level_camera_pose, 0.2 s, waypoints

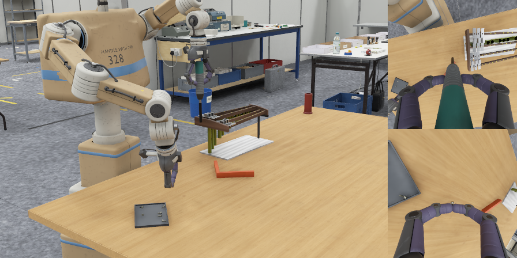R -79 580 1466, 9 87 49, 20 -49 85, 0, tips 0 -7 129, 0 6 130. L 12 341 1804, 0 100 0, 77 0 64, 24, tips 0 22 130, 0 -19 130. Base. Camera 640, -1 27 96, 100 3 0
R480645617509587549520451585000t500500500i500500500 L503585701500600500577500564024t500500500i500500500 B500500500

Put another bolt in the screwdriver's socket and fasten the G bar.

R483644624512581557530442576000t500505497i500492495 L503585701500600500576500564009t500487493i500521488
